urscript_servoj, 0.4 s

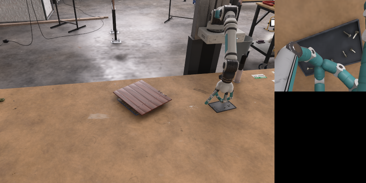R joints 18 65 60 -1 56 -44, 713 -214 40, -2 -1 -100, 90 44 -2, 2, tips 0 -7 132, 100 -33 139, 7 7 132, -7 7 132, -100 -32 140. Torso joints 672. Base. Camera 1743 -894 864, -82 11 -56, 14 99 0
servoj([0.3120, 1.1337, 1.0488, -0.0222, 0.9763, -0.7652])
rq_move(251)
set_thumb([0.000, -0.007, 0.132])
set_index([0.100, -0.033, 0.139])
set_middle([0.007, 0.007, 0.132])
set_ring([-0.007, 0.007, 0.132])
set_little([-0.100, -0.032, 0.140])
set_torso([0.672])
set_base([0.000, 0.000, 0.0000])

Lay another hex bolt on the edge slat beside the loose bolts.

servoj([0.3824, 1.0463, 1.1294, -0.0298, 0.9705, -0.6470])
rq_move(255)
set_thumb([0.000, -0.008, 0.132])
set_middle([0.002, 0.006, 0.129])
set_ring([-0.001, 0.006, 0.129])
set_little([-0.100, -0.033, 0.139])
